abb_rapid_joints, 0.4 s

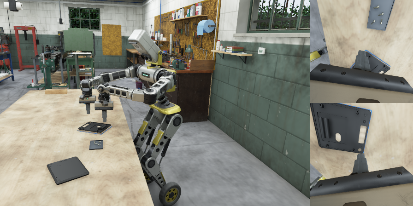R joints 78 14 -78 65 75 -94 -14, 541 -74 855, 0 0 -100, 89 -45 0, 0. L joints 75 34 -72 82 76 -98 109, 514 180 873, 0 0 -100, 89 -45 0, 0. Torso joints 354. Base. Camera 1011 1526 1395, -52 -81 -28, -84 54 2
T_ROB_R: MoveAbsJ [78.1,14.3,-77.6,65.0,75.4,-93.7,-14.1], vmax, fine, tool0;
T_ROB_R: g_MoveTo 0.0;
T_ROB_L: MoveAbsJ [75.3,33.6,-72.2,82.4,76.4,-98.2,109.2], vmax, fine, tool0;
T_ROB_L: g_MoveTo 0.0;
Set_torso [353.7];
Set_base [0.0,0.0,0.0];

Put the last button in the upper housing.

T_ROB_R: MoveAbsJ [78.6,9.8,-77.8,60.6,75.1,-93.4,-16.9], vmax, fine, tool0;
T_ROB_L: MoveAbsJ [74.4,37.8,-71.3,85.6,76.7,-98.4,110.6], vmax, fine, tool0;
T_ROB_L: g_MoveTo 0.3;
Set_base [0.0,0.0,-7.3];
